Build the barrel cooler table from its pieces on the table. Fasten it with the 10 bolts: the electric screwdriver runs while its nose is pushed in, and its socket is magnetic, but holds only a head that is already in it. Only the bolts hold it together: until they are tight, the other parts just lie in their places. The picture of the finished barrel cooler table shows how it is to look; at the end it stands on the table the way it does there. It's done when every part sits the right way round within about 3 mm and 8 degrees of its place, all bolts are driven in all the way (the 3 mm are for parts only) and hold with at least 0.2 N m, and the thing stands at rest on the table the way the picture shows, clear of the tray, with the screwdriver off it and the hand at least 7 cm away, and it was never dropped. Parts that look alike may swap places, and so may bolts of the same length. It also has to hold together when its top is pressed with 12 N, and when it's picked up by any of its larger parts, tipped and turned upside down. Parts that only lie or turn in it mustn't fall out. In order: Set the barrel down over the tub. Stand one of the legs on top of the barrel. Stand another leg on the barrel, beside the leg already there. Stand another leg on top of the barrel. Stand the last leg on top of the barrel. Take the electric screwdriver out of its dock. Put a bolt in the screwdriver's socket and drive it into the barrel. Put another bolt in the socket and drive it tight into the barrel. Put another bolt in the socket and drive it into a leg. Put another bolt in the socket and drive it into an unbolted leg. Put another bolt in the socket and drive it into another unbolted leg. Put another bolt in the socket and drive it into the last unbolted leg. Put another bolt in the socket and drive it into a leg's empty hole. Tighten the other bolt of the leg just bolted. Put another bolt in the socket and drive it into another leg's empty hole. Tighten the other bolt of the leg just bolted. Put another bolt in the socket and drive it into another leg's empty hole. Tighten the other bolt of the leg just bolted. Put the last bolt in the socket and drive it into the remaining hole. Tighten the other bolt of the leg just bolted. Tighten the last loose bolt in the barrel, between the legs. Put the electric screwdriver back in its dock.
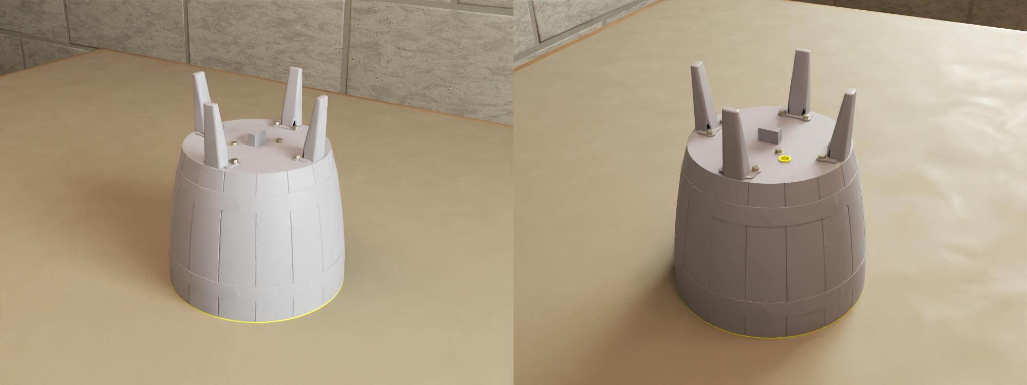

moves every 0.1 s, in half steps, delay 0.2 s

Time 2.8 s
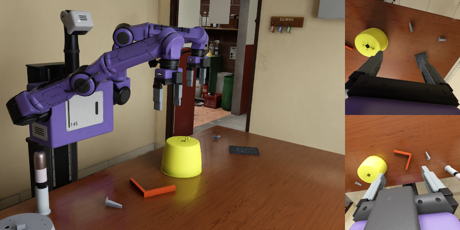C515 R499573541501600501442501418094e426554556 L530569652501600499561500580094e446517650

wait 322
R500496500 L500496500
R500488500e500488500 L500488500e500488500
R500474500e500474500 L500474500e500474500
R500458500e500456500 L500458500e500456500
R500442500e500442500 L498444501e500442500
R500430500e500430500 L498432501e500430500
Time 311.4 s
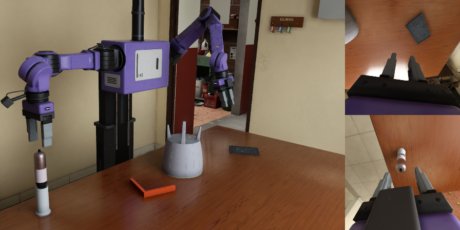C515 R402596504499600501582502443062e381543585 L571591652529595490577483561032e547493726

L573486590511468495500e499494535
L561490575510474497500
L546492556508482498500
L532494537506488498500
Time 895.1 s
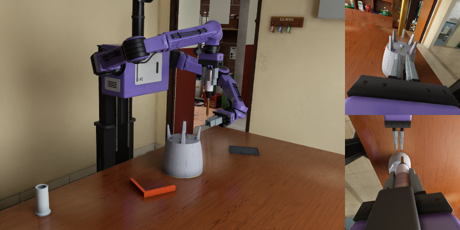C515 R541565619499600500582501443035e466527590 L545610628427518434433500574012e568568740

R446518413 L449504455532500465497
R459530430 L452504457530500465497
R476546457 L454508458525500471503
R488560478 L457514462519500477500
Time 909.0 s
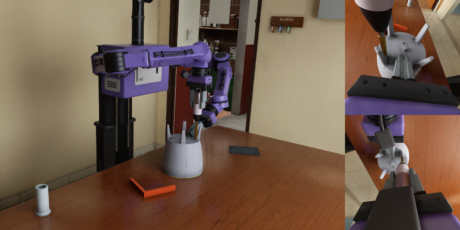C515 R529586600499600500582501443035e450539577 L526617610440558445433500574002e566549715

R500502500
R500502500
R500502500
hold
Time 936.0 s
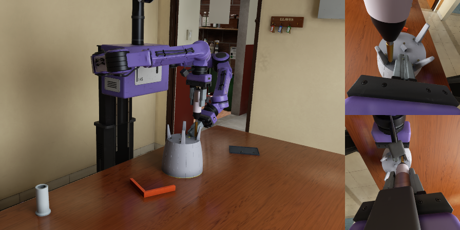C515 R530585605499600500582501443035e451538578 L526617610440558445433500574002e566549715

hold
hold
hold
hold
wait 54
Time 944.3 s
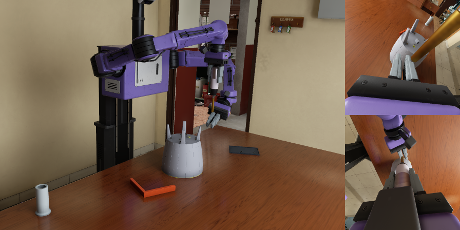C515 R550564633498600500582501443035e475526599 L548611627455548424411479540011e571548742

R501502502 L534520520509456520500
L534520520511456520500
R498502501 L535520522511454518500
R498502501 L534518520513454517500
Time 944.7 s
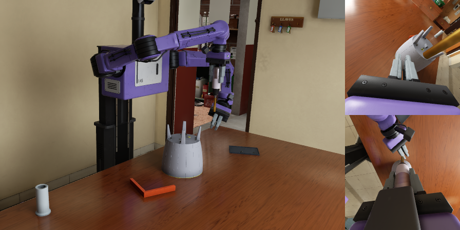C515 R551564634499600500582501443035e476526601 L554614630472547416407466512011e571549749

R498502501 L535518522513454517500
L537520521515456517500
L535522522515456519500e500474494
Re503500495 L535522522517456516500
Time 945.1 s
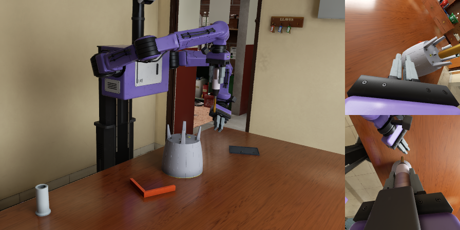C515 R551565634499600500582501443035e476527601 L559617633486550415410457489011e570548751

R498498501 L533522522517456518500
L533524524519456518500
L535522524519456518500
L536522526519456518500
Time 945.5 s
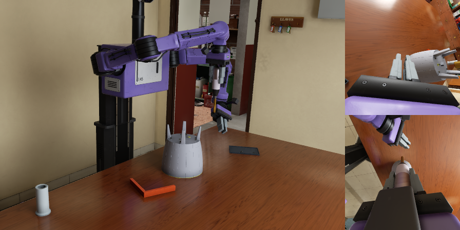C515 R551565634499600500582501443035e477527600 L564621637501557418420451465011e570544750

L534522526521456517500
L534522526521458517500
L533522524521458517500
L532522527521458517500
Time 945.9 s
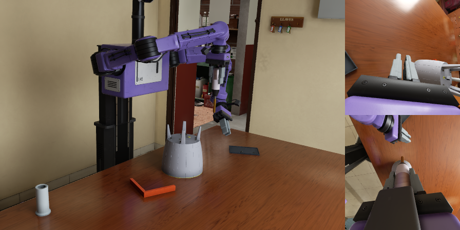C515 R551565634499600500582501443035e477527600 L569624641514566426437448442011e570539746

L530522527523458519500
L530520527523460519500
L528522528524460521500
L528520528524460521500
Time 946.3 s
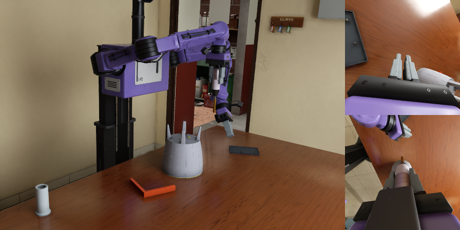C515 R551565634499600500582501443035e477527600 L574628645522576439458451424011e569533741

L526520528524460521500
L526520530524460523500
L526520528523462523500
L524520529523462523500
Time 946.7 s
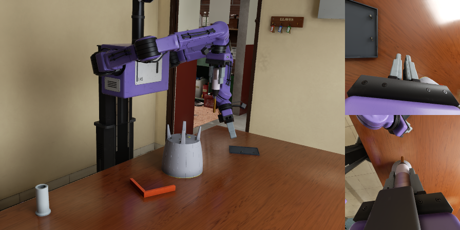C515 R551565634499600500582501443035e477527600 L578631649525586455481458411011e568528734

L524522529523462525500
L524522529523462525500
L524522529524464527500
L522520527524464527500
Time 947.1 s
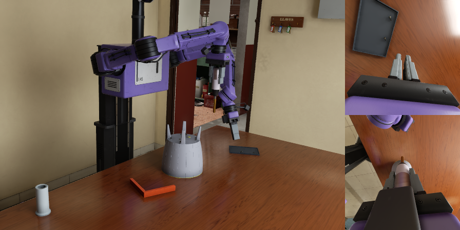C515 R551565634499600500582501443035e477527600 L583634654521594473509471405011e567528728

L520518528524464527500
L518518528522464527500
L517524525519468526500
L516536521516472523500
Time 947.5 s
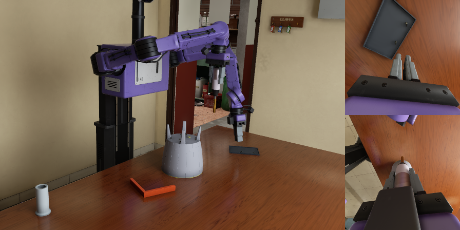C515 R551565634499600500582501443035e477527600 L586637657512599487529484405011e567531727

L512546515512480515500
L506550509
L502544506
L499530502
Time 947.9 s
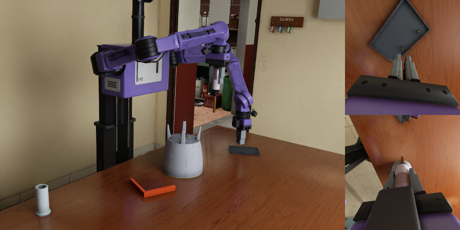C515 R551565634499600500582501443035e477527600 L589642660500600498545498411011e568538724

L500516500
L500508500
L500506500
L500506500
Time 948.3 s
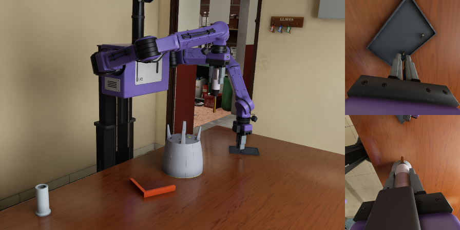C515 R551565634499600500582501443035e477527600 L589648661498600499547500412011e568542722

L498506501
L500506500
hold
hold
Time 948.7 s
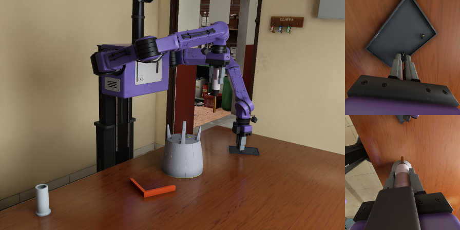C515 R551565634499600500582501443035e477527600 L589649661499600499547500412011e568543722

hold
L498500501
hold
hold
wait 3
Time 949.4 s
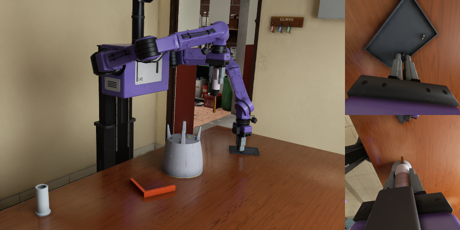C515 R551565634499600500582501443035e477527600 L589650661499600499547500412011e568543721

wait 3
L502500501
L505500503
L509500504
L512500505
L512502507
L512502507
L512502507
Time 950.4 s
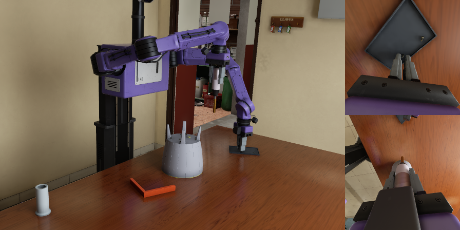C515 R551565634499600500582501443035e477527600 L591650661499600499547500411011e568543722

L512502507
L512502507
L509504504
L505504503
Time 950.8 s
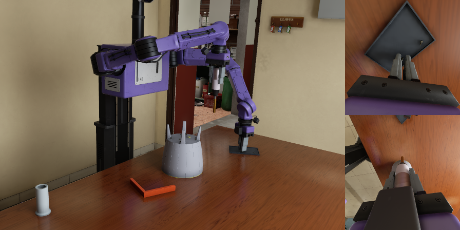C515 R551565634499600500582501443035e477527600 L593650662499600499547500411011e568544722

hold
L500504500
L500506500
L500506500
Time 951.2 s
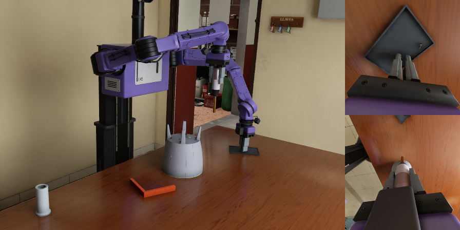C515 R551565634499600500582501443035e477527600 L594651663498600499547500412011e568545722

L500506500
L500506500
L500506500
hold
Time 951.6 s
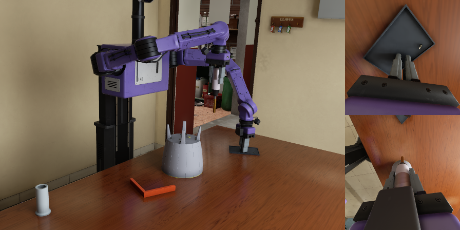C515 R551565634499600500582501443035e477527600 L594652663499600499547500412011e568546722

L498504501
hold
hold
L500502500
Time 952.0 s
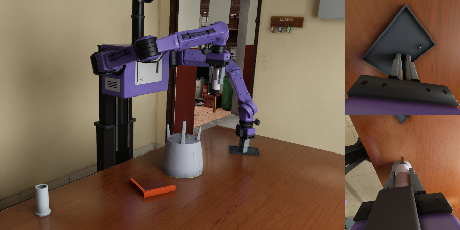C515 R551565634499600500582501443035e477527600 L594653663499600499547500412011e568546722

hold
hold
L500500500
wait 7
L500500500500500500497
hold
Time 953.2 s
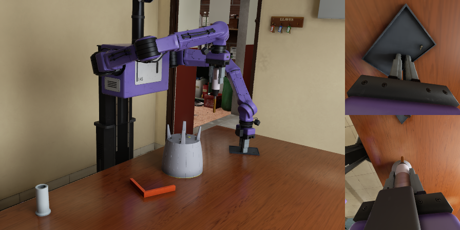C515 R551565634499600500582501443035e477527600 L594653663499600499547500412011e568547722

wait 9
L499498502
L501492512
L502484522
L502488531
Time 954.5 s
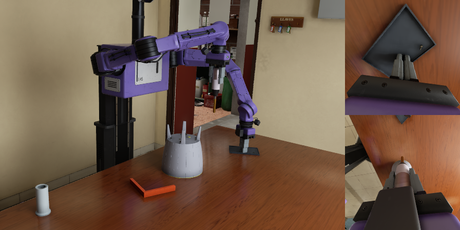C515 R551565634499600500582501443035e477527600 L594653663499600499547500412006e568547722

L502498532
L500508525
L502508514
hold
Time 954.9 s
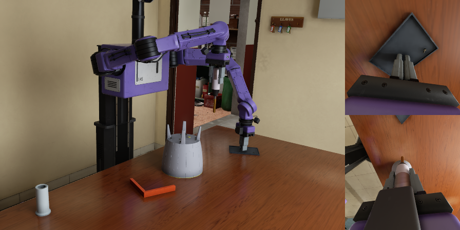C515 R551565634499600500582501443035e477527600 L595652667499600499547500412006e569544725

hold
hold
hold
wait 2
L498500501500500500506
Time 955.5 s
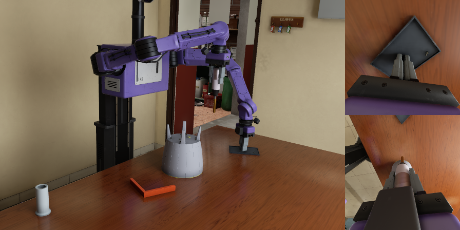C515 R551565634499600500582501443035e477527600 L595652668499600499547500412006e569545726

hold
hold
hold
hold
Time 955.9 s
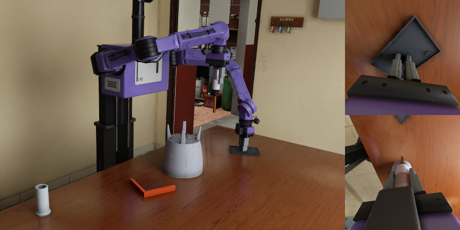C515 R551565634499600500582501443035e477527600 L595653668499600499547500412012e569545726

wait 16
L500498500
L496486499498500501500
L490474494497500503497
L478472487496500507509
L466480480494500510500
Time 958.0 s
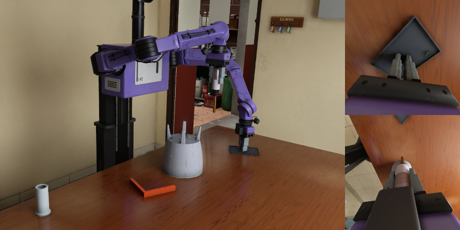C515 R551565634499600500582501443035e477527600 L594652668498600499547500412012e569545727

L466494482494502510497
L476500488496502507500
L486504493
L493506498
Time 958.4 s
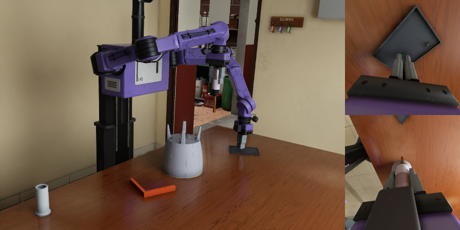C515 R551565634499600500582501443035e477527600 L590649666494600496547499411007e570543728

L496506501
L498506501
hold
hold
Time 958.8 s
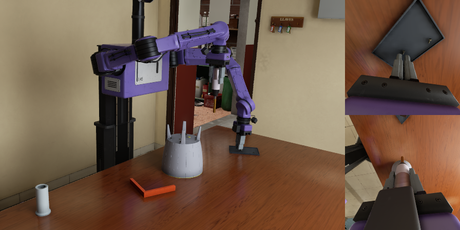C515 R551565634499600500582501443035e477527600 L589650665492600495546499411007e570544728

hold
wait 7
L500502500500504500500
L498502501500512500500
L498504501502514499500
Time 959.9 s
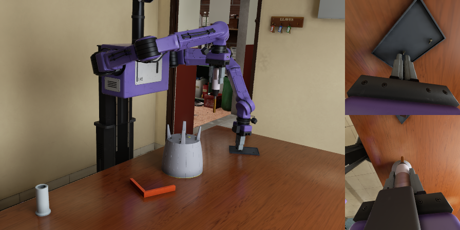C515 R551565634499600500582501443035e477527600 L589650665492600495546499411007e570544728

L500504500
L500506500
L500506500
L500506500
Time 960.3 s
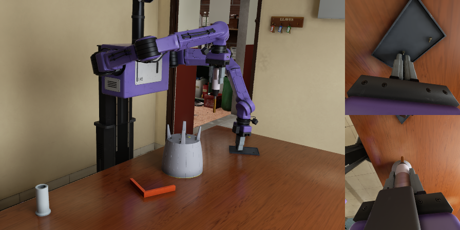C515 R551565634499600500582501443035e477527600 L589651665492600497540500408007e570545727

L500504500
L498504501
L498504501
L498504501
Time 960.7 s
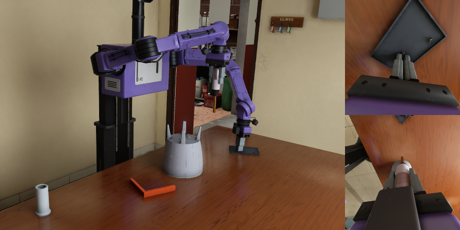C515 R551565634499600500582501443035e477527600 L589652665492600497540500408007e569545727

L500504500
hold
L500502500
L500502500
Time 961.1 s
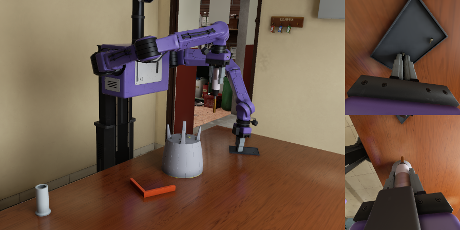C515 R551565634499600500582501443035e477527600 L589653665492600497540500408007e569546726

hold
hold
hold
L500500500
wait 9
L500500500500500500497
hold
hold
hold
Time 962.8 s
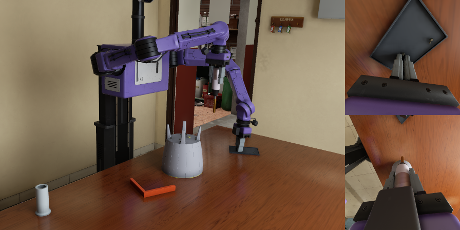C515 R551565634499600500582501443035e477527600 L589653665492600497540500408002e569546726

hold
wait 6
L498500501498500501497
hold
hold
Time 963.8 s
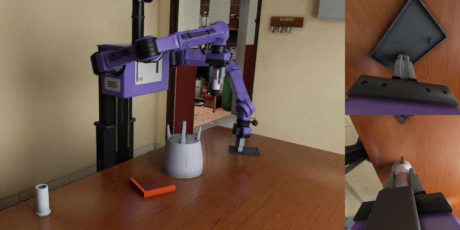C515 R551565634499600500582501443035e477527600 L589653665492600497540500408002e569546726

hold
hold
hold
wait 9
L500500500500500500509
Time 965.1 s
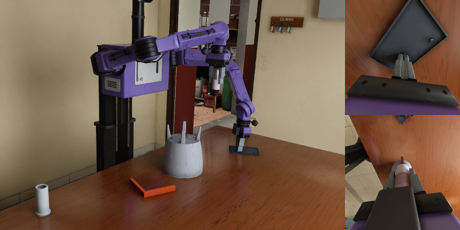C515 R551565634499600500582501443035e477527600 L589653665492600496540499408001e570546727

hold
hold
hold
L500500500500500500509
hold
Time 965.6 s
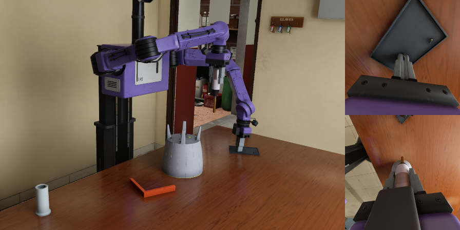C515 R551565634499600500582501443035e477527600 L589653665492600496540500408002e570546727

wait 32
L498496501
L498478501
L498458501499504498500
L497448495495512495500
L493450489489522490500
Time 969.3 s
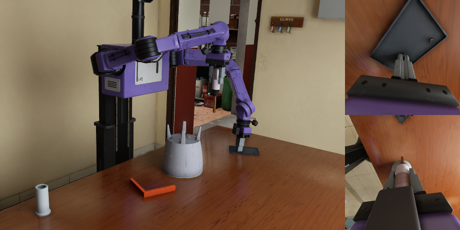C515 R551565634499600500582501443035e477527600 L589652665492600496540500408002e570546727

L488460485484532488500
L485468483481538484500
L482474480479540483500
L482476480479540483500
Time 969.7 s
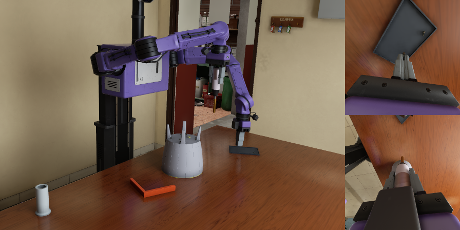C515 R551565634499600501582501443035e477527600 L588644664496600492531494405002e570540731

L482476478479540483500
L482476480477542483500
L482476480475542484500
L480478480475540484500
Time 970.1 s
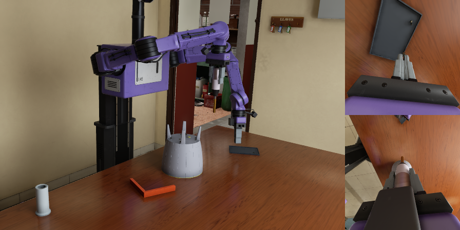C515 R551565634499600501582501443035e477527600 L586641661502598481508481402002e570536735

L480476478473540484500
L478478479474540486500
L477476477474540486500
L478476479472538487500
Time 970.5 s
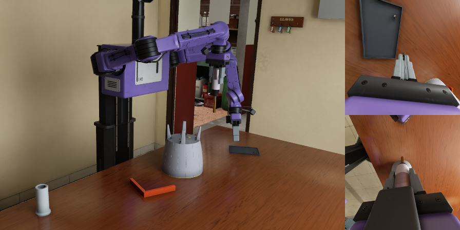C515 R551565634499600500582501443035e477527600 L583637658505594467484468406002e570535741

L478476479472538487500
L477476481470538487500
L477476481470538487500
L477478481470538487500
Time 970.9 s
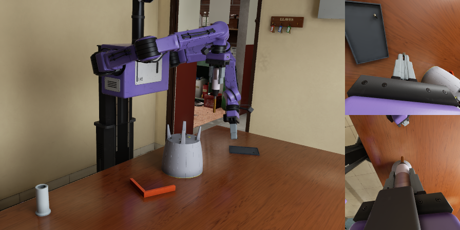C515 R551565634499600501582501443035e477527600 L580634655503588453462457418002e570536747

L475480482470538489500
L474478480468538490500
L473480482468536488500
L475478482466536488500
